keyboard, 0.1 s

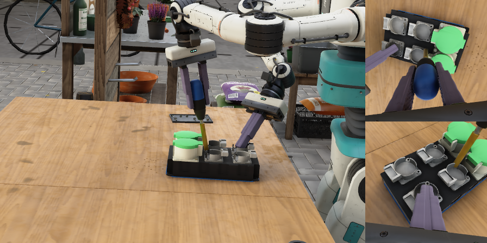R 198 536 1663, -48 71 -51, -72 0 69, 0. L 67 410 1642, 20 98 8, -92 22 -34, 36. Base. Camera 1363, 2 27 96, 100 -6 0

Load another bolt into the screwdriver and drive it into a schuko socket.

L> a1 f1 s1 x10
